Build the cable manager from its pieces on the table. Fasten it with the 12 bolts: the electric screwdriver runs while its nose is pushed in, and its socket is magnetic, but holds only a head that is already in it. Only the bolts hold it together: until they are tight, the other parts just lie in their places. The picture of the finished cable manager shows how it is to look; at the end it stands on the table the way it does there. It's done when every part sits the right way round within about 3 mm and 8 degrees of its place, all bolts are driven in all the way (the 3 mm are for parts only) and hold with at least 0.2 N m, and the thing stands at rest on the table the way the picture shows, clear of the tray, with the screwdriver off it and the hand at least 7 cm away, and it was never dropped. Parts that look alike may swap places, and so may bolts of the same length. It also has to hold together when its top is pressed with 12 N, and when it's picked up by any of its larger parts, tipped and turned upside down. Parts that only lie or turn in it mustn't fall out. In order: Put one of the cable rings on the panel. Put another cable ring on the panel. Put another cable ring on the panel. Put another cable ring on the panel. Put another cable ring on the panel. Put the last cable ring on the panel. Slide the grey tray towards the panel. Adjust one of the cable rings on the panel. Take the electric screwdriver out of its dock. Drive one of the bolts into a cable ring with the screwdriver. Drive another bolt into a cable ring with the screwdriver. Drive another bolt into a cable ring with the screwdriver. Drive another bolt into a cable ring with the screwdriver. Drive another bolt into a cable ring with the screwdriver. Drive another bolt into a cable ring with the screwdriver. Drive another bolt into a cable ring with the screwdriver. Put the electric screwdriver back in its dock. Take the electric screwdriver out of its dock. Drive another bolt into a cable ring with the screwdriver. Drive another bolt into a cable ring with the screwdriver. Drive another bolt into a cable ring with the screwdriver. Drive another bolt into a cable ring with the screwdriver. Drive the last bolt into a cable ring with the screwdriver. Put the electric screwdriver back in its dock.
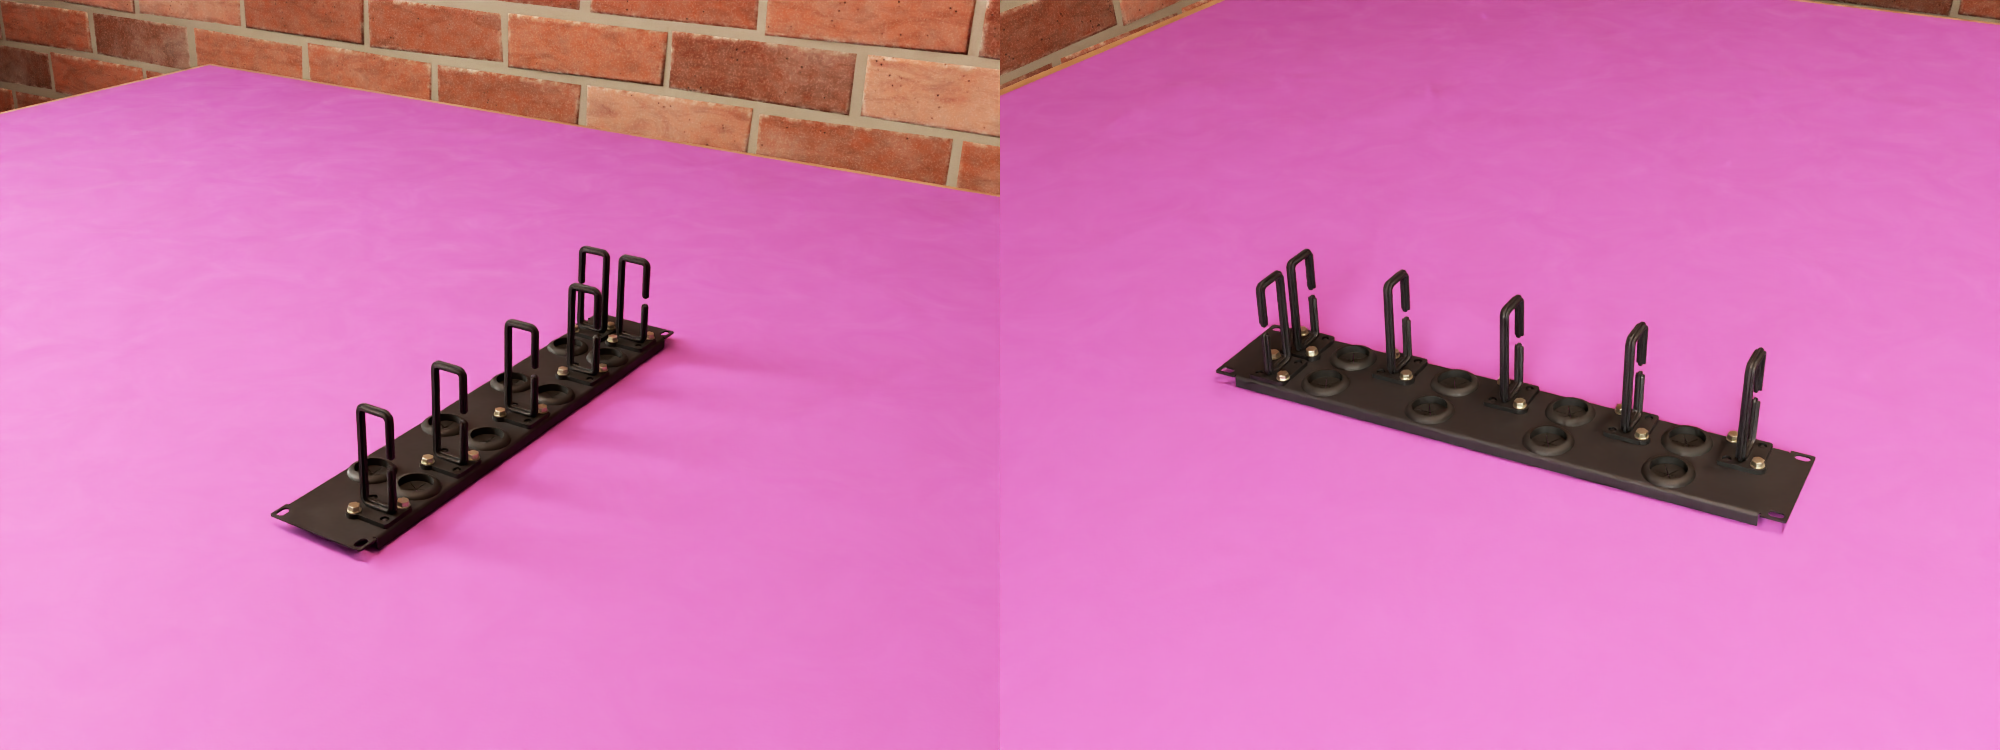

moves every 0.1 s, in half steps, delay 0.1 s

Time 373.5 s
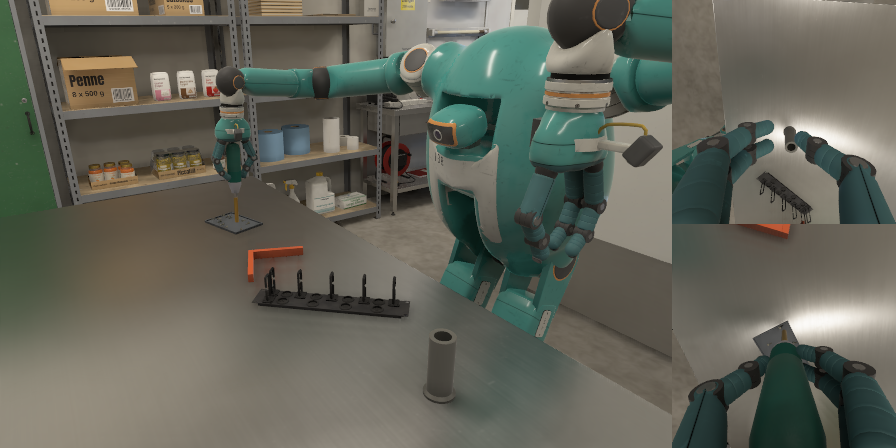C521 R429583561491600498409491460026t500478645i512521645m488521646e490532613 L559556372500600500415500448022t500520645i512481647m488482646e632507386

R419468484483512545500
R414472483479510551500
R417474488478508552500
R424474493476506553500
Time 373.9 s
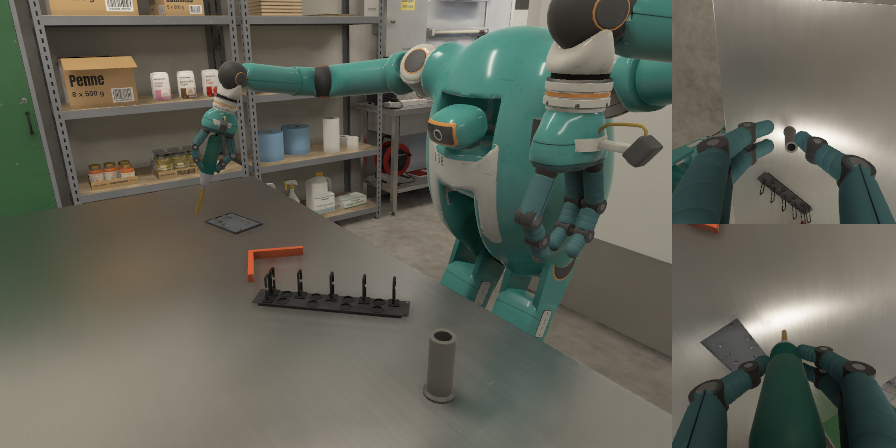C521 R414577558462592489413461469026t500478645i512521645m488521646e491532615 L559556372500600500415500448022t500520645i512481647m488482646e632507386

R429476499475502557500
R441480504476498556500
R456480510478494552500
R470484514481490547500
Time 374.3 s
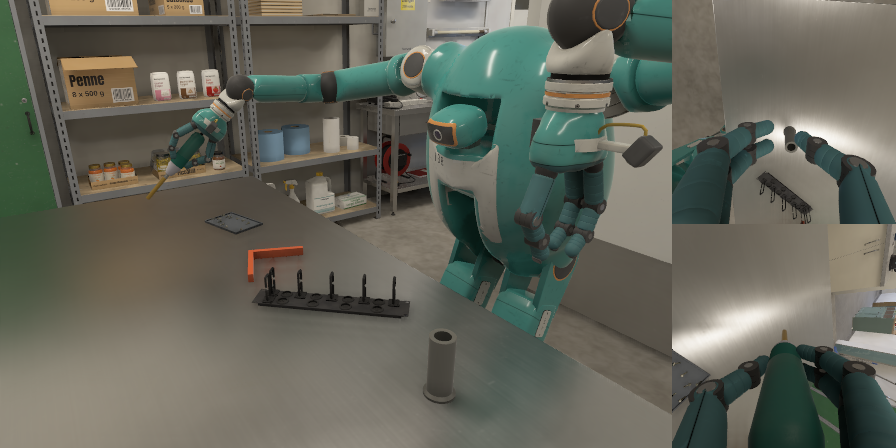C521 R397572558427563474439423482026t500477645i512521645m488521646e498539622 L559556372500600500415500448022t500520645i512481647m488482646e632507386

R484490518483486540500m500480492
R498496523488484536500
R512500527491482533500
R526512528493476529500
